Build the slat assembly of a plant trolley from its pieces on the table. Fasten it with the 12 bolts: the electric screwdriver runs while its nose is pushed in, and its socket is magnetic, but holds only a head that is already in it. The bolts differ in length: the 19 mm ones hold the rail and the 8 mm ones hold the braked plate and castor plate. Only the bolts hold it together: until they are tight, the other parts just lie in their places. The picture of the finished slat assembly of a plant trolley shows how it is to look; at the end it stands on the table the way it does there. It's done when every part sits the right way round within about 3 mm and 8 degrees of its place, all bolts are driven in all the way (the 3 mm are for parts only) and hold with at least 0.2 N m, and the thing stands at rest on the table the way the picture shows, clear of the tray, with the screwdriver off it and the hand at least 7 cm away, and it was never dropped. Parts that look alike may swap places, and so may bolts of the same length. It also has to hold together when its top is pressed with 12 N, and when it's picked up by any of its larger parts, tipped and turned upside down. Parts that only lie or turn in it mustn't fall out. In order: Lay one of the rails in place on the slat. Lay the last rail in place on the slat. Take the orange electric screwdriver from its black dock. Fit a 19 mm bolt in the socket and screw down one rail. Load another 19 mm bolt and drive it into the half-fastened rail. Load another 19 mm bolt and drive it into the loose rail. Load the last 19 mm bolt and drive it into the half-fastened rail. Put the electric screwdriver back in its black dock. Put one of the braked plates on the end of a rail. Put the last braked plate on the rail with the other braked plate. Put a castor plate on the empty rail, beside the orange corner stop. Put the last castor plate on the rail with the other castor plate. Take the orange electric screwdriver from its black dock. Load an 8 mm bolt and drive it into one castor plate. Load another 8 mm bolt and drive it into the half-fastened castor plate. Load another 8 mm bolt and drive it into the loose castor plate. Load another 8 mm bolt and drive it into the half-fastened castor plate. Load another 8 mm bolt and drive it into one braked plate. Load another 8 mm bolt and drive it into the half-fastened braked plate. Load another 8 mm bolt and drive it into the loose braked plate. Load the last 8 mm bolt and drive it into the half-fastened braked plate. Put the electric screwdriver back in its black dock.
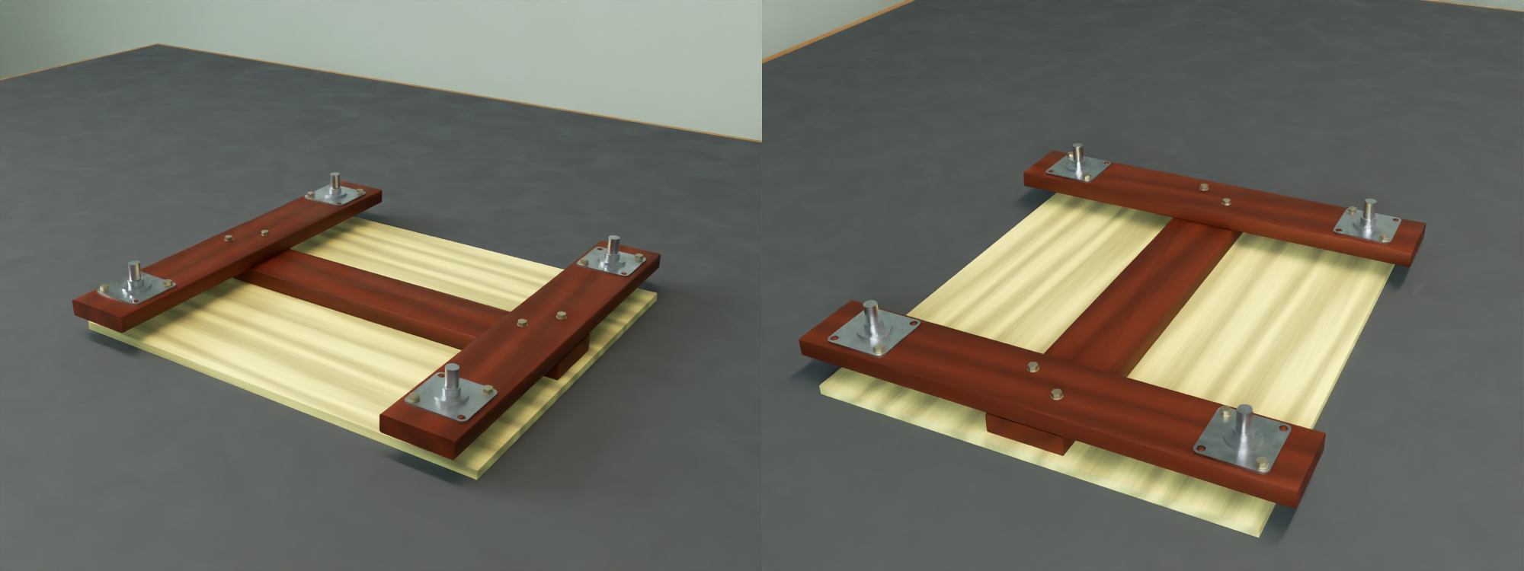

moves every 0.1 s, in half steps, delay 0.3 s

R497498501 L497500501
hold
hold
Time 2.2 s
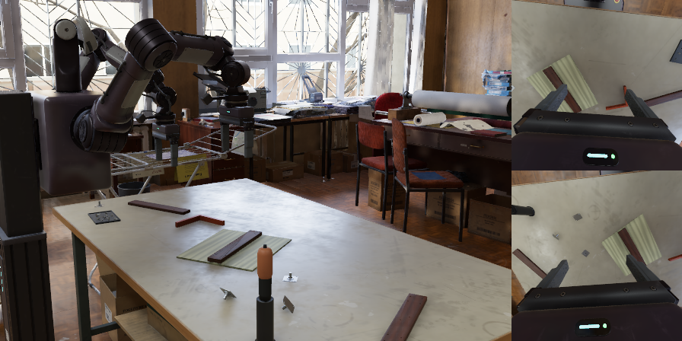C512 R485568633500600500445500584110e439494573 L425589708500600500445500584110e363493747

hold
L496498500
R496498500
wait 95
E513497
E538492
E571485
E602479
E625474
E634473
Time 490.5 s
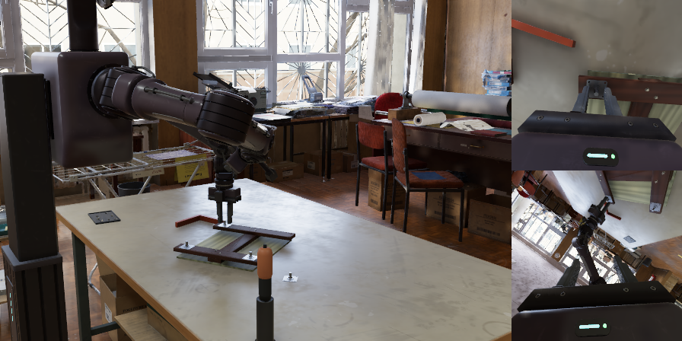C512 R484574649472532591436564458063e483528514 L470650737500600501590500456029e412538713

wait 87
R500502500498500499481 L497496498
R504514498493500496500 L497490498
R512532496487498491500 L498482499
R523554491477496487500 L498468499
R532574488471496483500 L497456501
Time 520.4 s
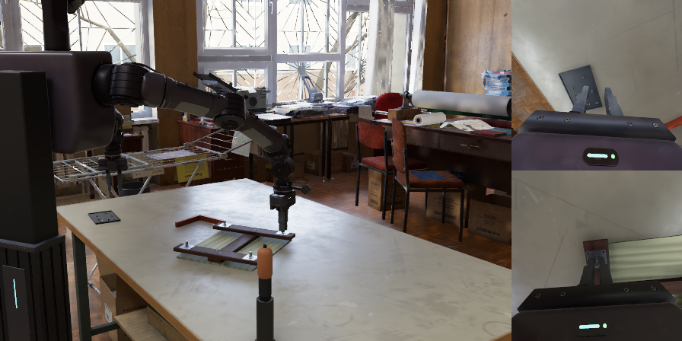C512 R522649713500600501454501411009e479541663 L356635801500600500599500512029e314528751

R497504497
hold
R497500497
hold
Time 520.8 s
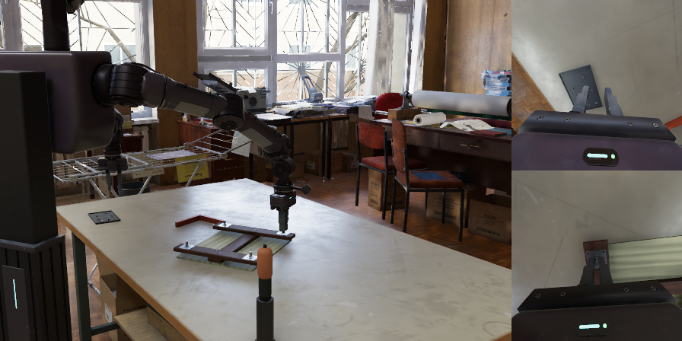C512 R522649713500600500454500411009e478542665 L356635801500600501599500512029e314528751

R497496497
hold
hold
hold
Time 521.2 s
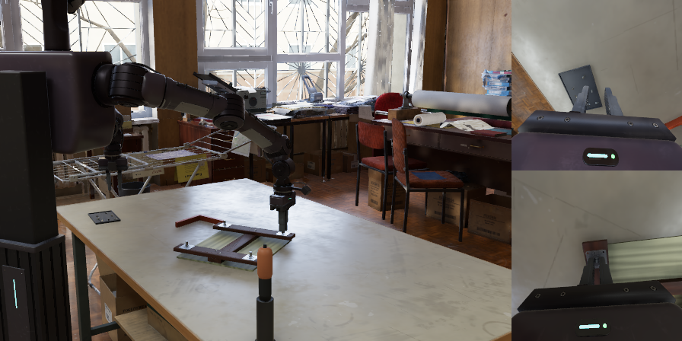C512 R522650713500600500454500411009e478541664 L357635801500600500599500512029e314528751

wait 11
R497496499500500500520
hold
hold
hold
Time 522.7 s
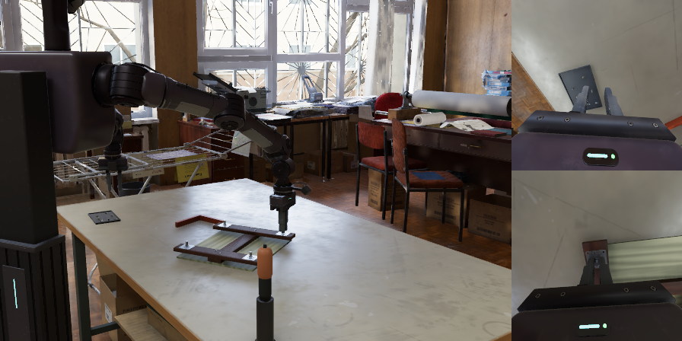C512 R522650713500600500454500411009e478541664 L356635801500600501599500512029e314528751

hold
hold
hold
hold
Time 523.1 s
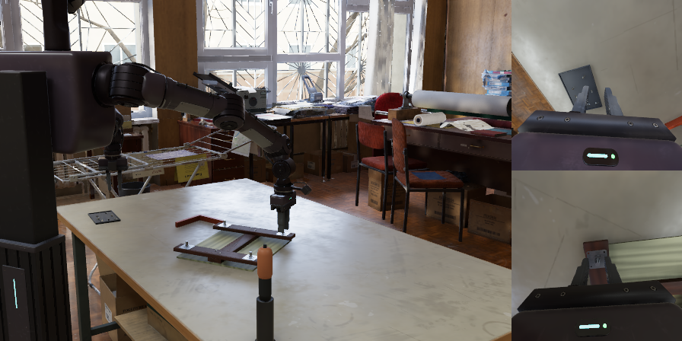C512 R522649713500600500454500411029e478541664 L357635802500600500599500512029e314528751

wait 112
R496494495
R496490495
R498478495
R498462496
R497450497
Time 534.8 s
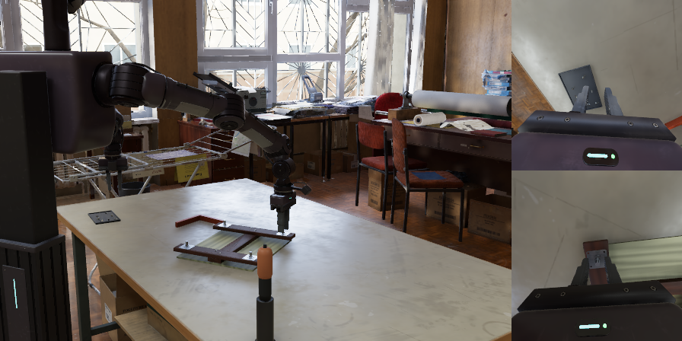C512 R522649713500600500454500411029e478541664 L357635801500600500599500512029e314528751

R497446497
R498452496
R497466497
R495480498
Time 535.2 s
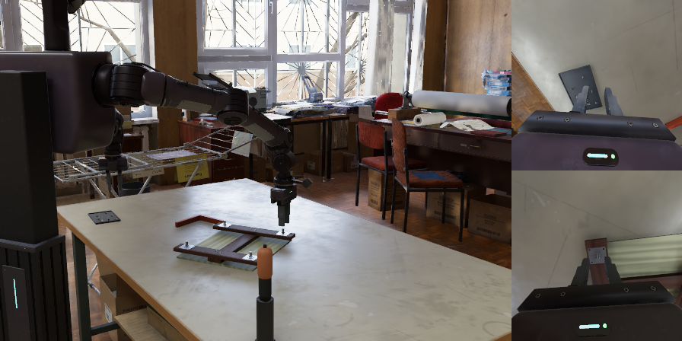C512 R522642713500600500454500411029e481536660 L357635801500600500599500512029e314528751

hold
hold
hold
hold
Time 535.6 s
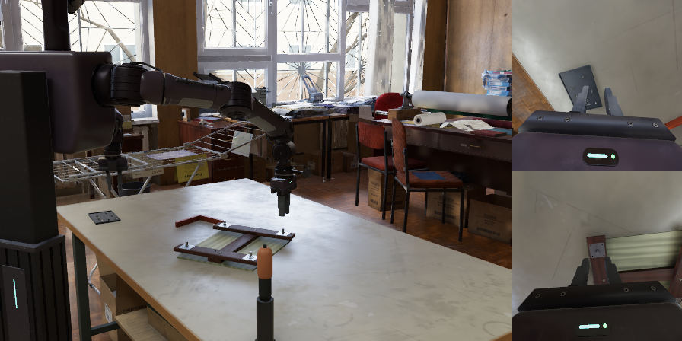C512 R522635713500600500454500411029e483532657 L357635801500600501599500512029e314528751

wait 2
B498496496
B494488488
B488479480
B483471471
B479464463
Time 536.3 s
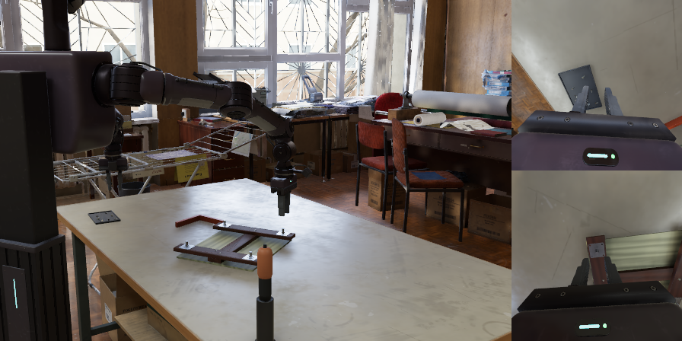C512 R523635712500600500454500411029e484532656 L357635801500600500599500512029e315528750

B475458456
B471452452
B468448447
B467446444
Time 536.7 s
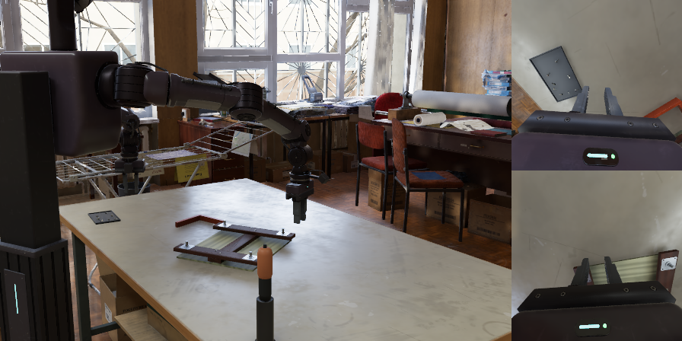C512 R537635686500600500446500416029e493532633 L380635789500600500600500503029e332528742

B466445442
B465444442
B466445443
B468448446
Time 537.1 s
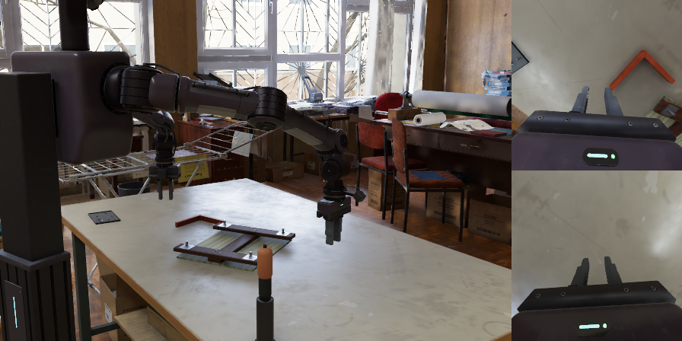C512 R557635633500600500433500426029e505532589 L419635761500600500599500487029e364528722

B471452450
B474456455
B478462461
B482469468
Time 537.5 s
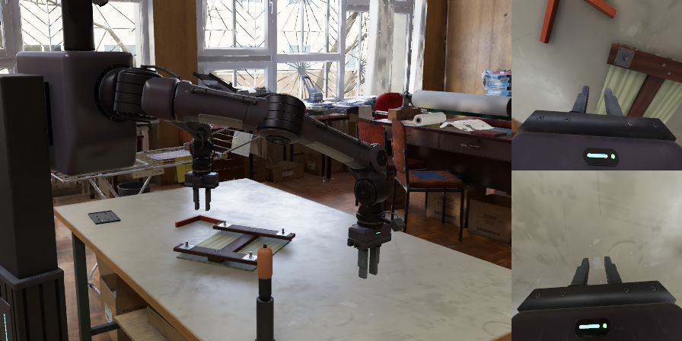C512 R569635573500600500421500439029e510532539 L455634723500600501595500469029e395528695

R496496502 B487477476
B492486485
R495496504498500499500 B496494494
hold
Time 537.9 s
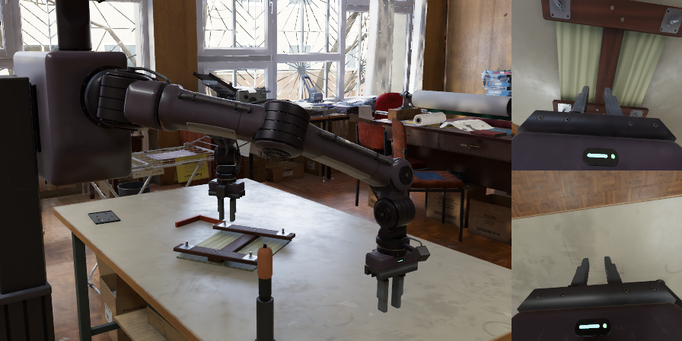C512 R570635530500600500414500449029e508532504 L476635693500600501591501458029e413528673

hold
hold
hold
hold
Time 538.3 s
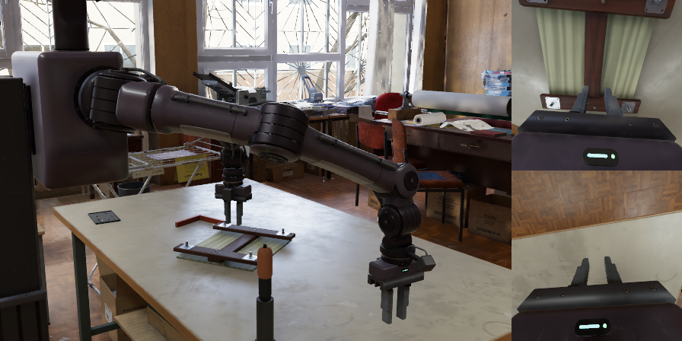C512 R570635522500600500413500451029e507532496 L480635687500600501590500455029e417528667

hold
hold
hold
hold
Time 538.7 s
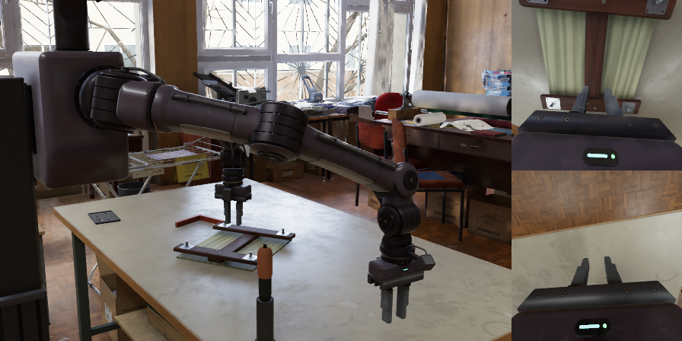C512 R570635521500600500413500451029e507532496 L480635687500600501590500455029e417528668

hold
hold
hold
R494494501500500500540
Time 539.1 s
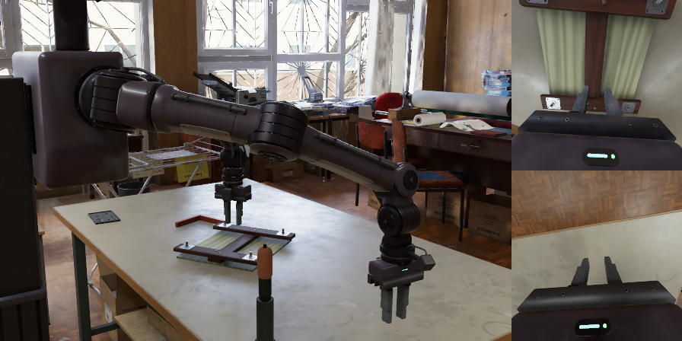C512 R570635522500600500413500451029e507532496 L480635687500600501590500455029e417528668

R489486502500498500540
R483474504500494500540
R477456506500492500540
R469440511500488500540
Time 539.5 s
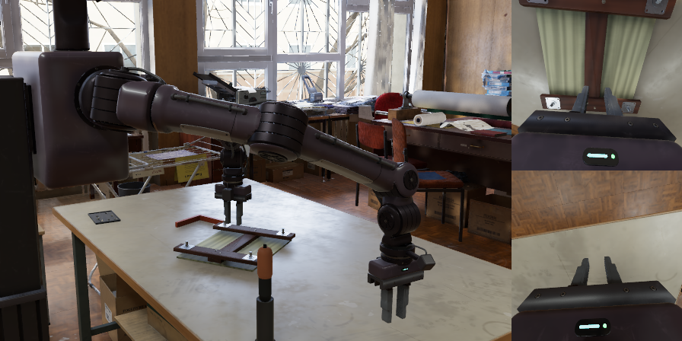C512 R570635521500600500413500451029e507532496 L480635687500600501590500455029e417528668

R462428514500486500539
R458420513500484500500
R454416513500482500500
R452416512500482500500e489454476
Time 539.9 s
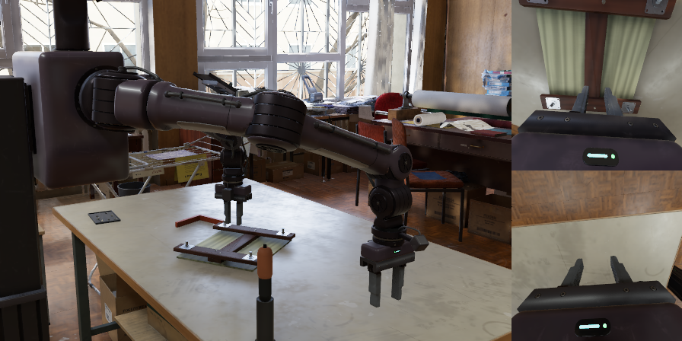C512 R565624524500600500417500444059e506527489 L480635687500600501590500455029e417528668

R451422513499484502500e489444484 Le509504494
R447434516499484502500e489450488
R437452516499484502500e486466484
R428466523501484503500
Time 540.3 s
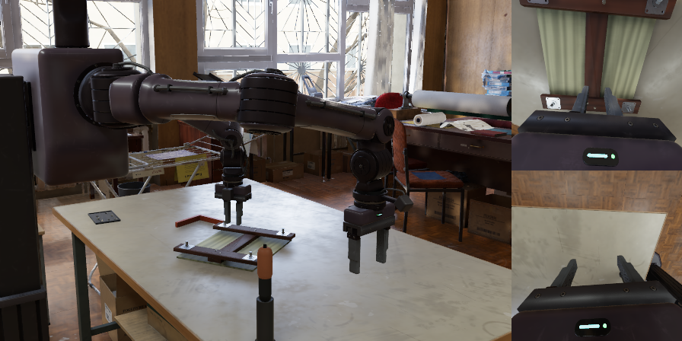C512 R555605526501600500425501434076e502518479 L480634687500600501590500455029e417527667

R417488525501484503500
R413500527500484500500
R411502528500484500500e496498495
R411502528500482500500
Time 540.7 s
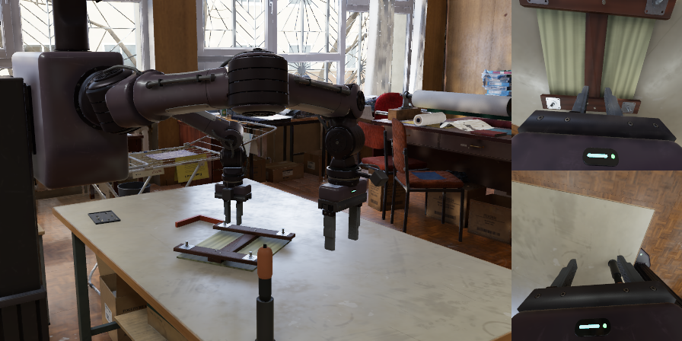C512 R543597530500600500433500426076e498510474 L480635687500600501590500456029e417528668

R411502528500482500500
R412504526501484503500
R423506524501486503500
R436506521500488500500
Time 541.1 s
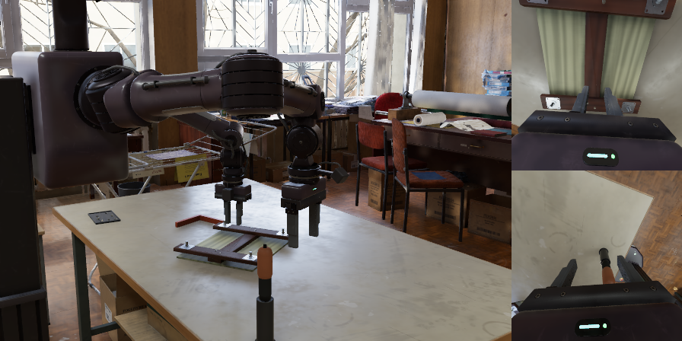C512 R521597537501600500445500417076e496511470 L480635687500600501590500455029e417528668

R455504514500492500500
R474502507
R487500501502498501500
hold
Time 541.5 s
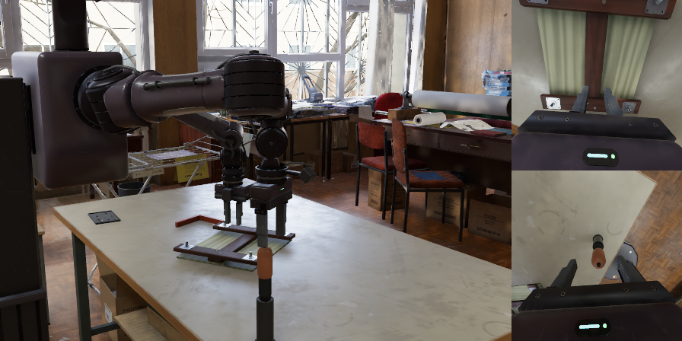C512 R506599542500600500453500412076e497511471 L480635687500600501590500455029e417528667

hold
hold
hold
hold
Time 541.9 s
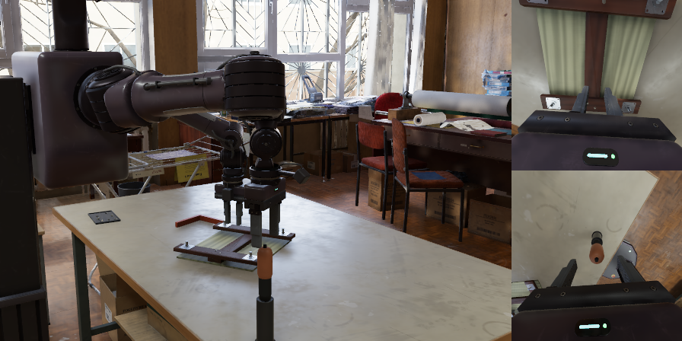C512 R504599542500600501454500411076e497511471 L480635687500600501590500455029e417528667

R497498501
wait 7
R498500499
R498508499
R496520500
R497534501
R497544501500500500476e513504520
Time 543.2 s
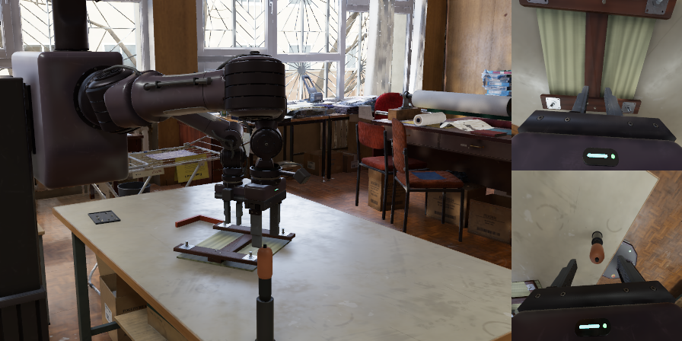C512 R504599543500600501454501411076e497511472 L480635687500600501590500455029e417528668

R497548501 Le506504494
R497550501e511510519
R498548499
R499538502
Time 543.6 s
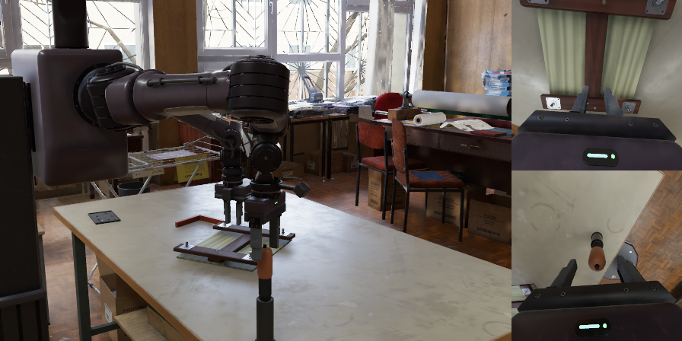C512 R504607543500600500454500411076e498513473 L480634687500600501590500456029e417527667

R496530500
R497516498
R498506499
hold
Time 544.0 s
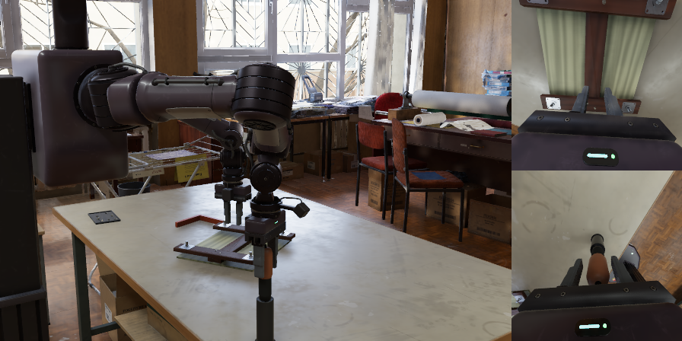C512 R504618543499600500454500411052e500515476 L480635687500600501590500455029e417528667

hold
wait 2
R497498501498500499460
R497498501498500499460
R498500499500500500460
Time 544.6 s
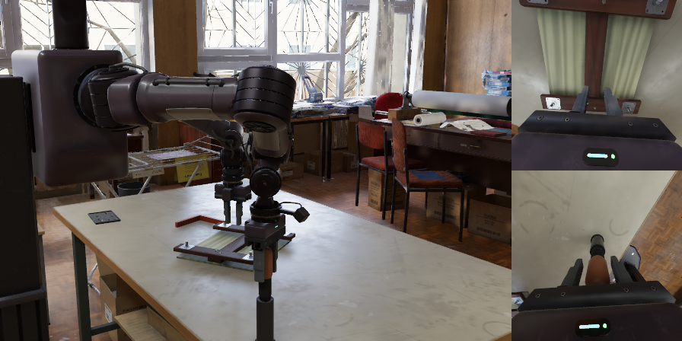C512 R504620543500600500454500411052e501516477 L480635687500600501590500455029e417528667

hold
R497498498500500500460
hold
hold
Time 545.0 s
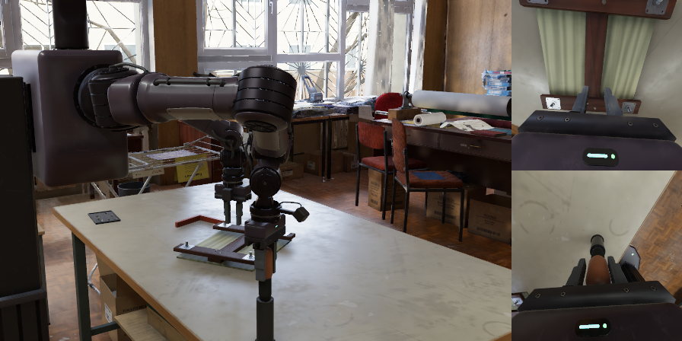C512 R504620543500600500454500411035e501516477 L480635687500600501590500455029e417528667

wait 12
R499494502
R499488502
R499476502
R497460501
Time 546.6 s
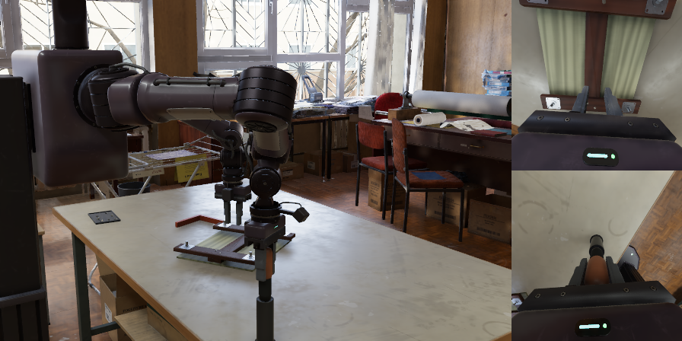C512 R504620543500600499454499411034e501516477 L480635687500600501590500455029e417528667

R497446498
R497432498
R497422498
R497416501
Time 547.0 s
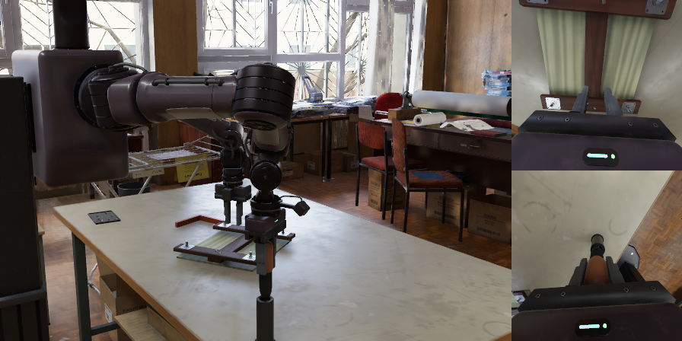C512 R504615543500600500454500411034e500515476 L480635687500600501590500455029e417528667

R499420502e494464498
R497428501e493454503
R497446501
R497464501e497476505
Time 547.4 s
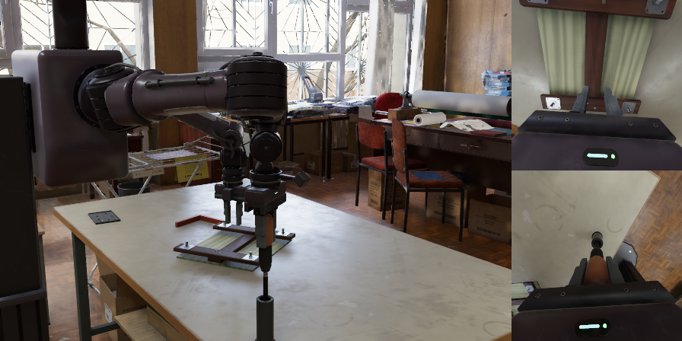C512 R504599543500600500454500411034e497511472 L480635687500600501590500456029e417527667

R497480501
hold
hold
hold
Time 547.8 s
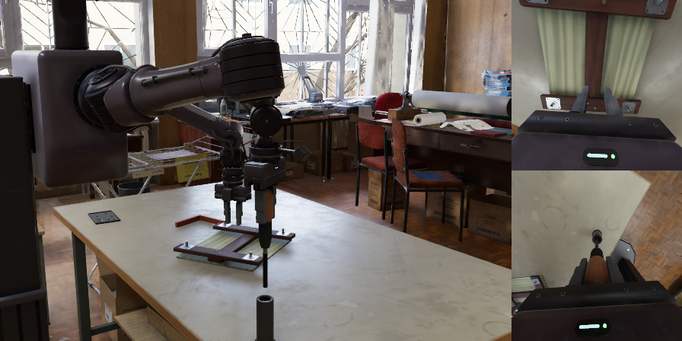C512 R504587543500600500454500411034e496504472 L480635687500600501590500455029e417528667

hold
hold
B501502501
B503508505
R497496501 B507517510
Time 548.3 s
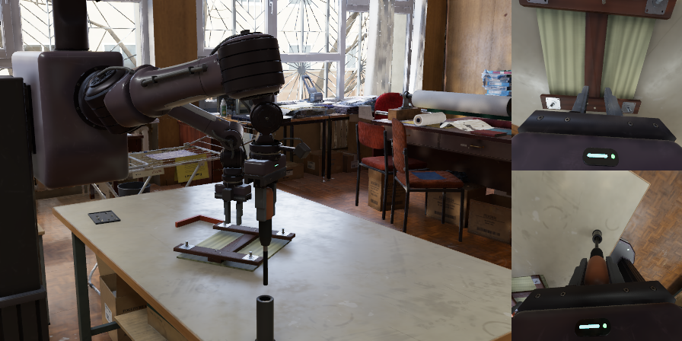C512 R504586543500600500454500411034e495503472 L480635687500600501590500455029e417528667

B511526516
B514535522
B517543527
B520549530
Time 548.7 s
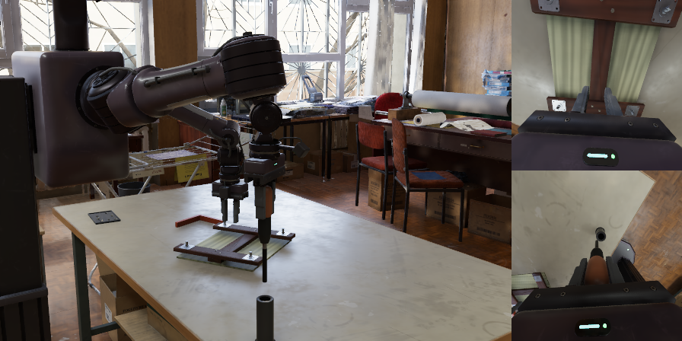C512 R503586547500600500456500410034e496503477 L478634691500600501590501457029e415528672

B522554533
B523558536
L497496497 B523560538
B523561538
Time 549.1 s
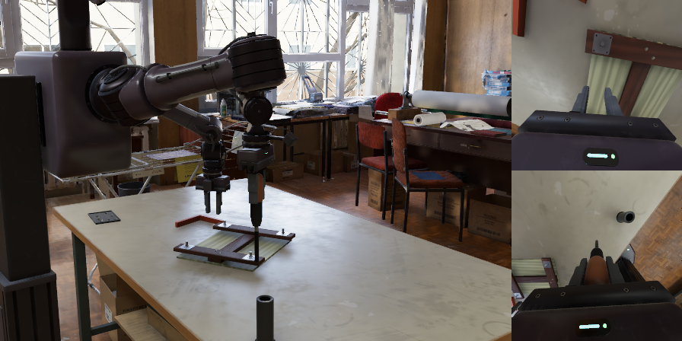C512 R498586582500600500464500407034e498503506 L459635722500600501594500465029e401528693

B523561537
B523559536
B522555534
B520550531
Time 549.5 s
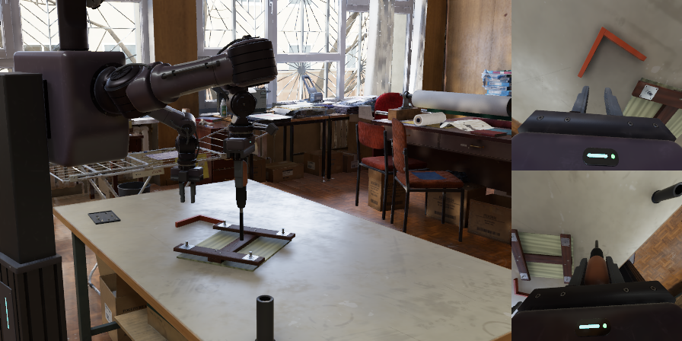C512 R487586623500600500475500403034e495503546 L432635758500600500597500477029e378528721

B517543527
B514536523
B511528518
B508520512
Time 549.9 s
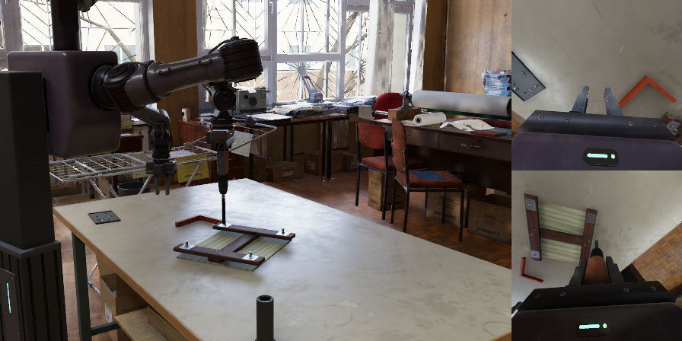C512 R473586658500600499486499401034e489503583 L404635786500600500599500487029e353528745

B505510506
hold
hold
hold
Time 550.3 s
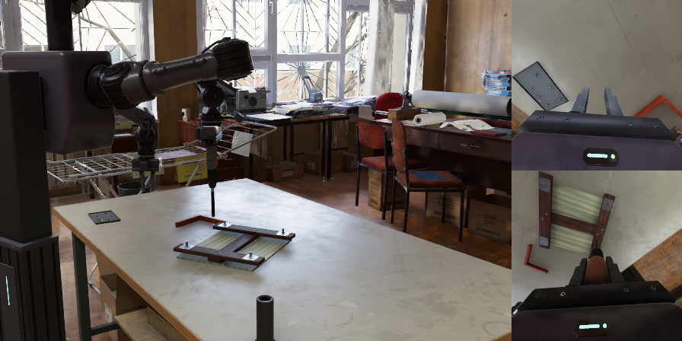C512 R465586674500600500491500400034e484504603 L390635799500600500600500492029e339527757

hold
hold
hold
hold
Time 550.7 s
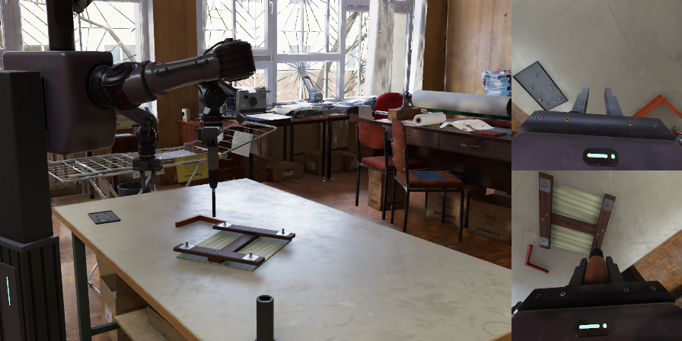C512 R466586673500600500490500400034e484503604 L391634798500600501600500492029e339528757

hold
hold
hold
hold
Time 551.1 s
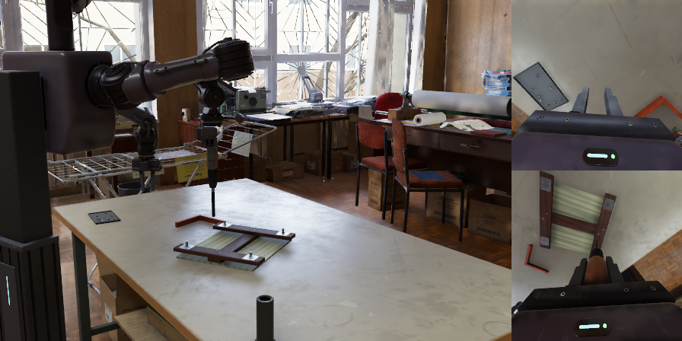C512 R466586674500600500491500400034e484503604 L391635799500600500600500492029e339528757

hold
hold
hold
hold
hold
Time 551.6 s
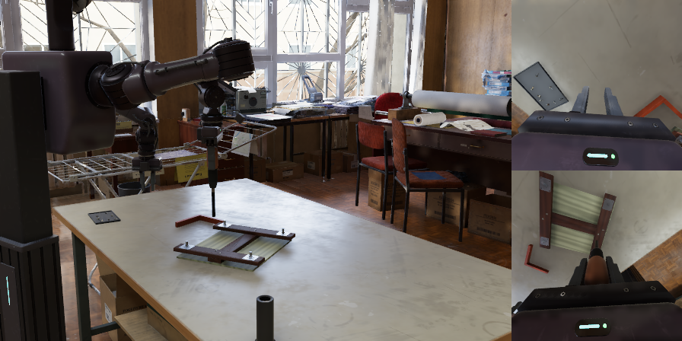C512 R466586674500600500491500400034e484503604 L391635799500600501600500492029e339528757

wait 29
L498498497500500500480
R496500505501502502500 L491500494500504500500
R492504516505504507500 L483504490500510500500
R487508534508510514500 L469510480500520500500
R480514551512516521500 L452518468500534500500
R474522567516520526500 L435524458500544500500
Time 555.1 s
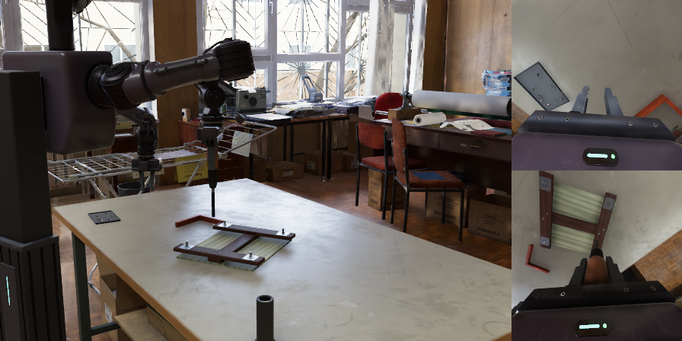C512 R466586674499600500490500401034e484503604 L390635798500600500600500490029e339528757

R471528580518524532500 L424526451499550498500
R471530587518526536500 L419526452499554498500e428502502
R472528589517526537500 L419526452500554500500e424512497
R472526589515524538500e507530544 L419528452498554501500e427516493
